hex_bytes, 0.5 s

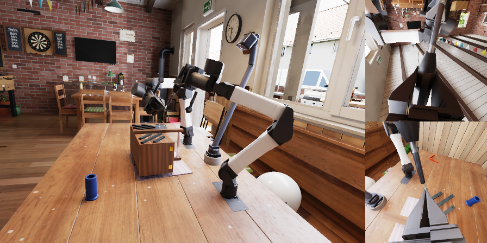R -78 166 918, 48 43 -76, -74 -27 -62, 1. L -17 44 897, -59 -18 79, -75 -24 -62, 34. Camera 483, 2 24 97, 100 -7 0

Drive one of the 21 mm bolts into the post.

8217F182781E809827FFF7FC803800800800800AD5
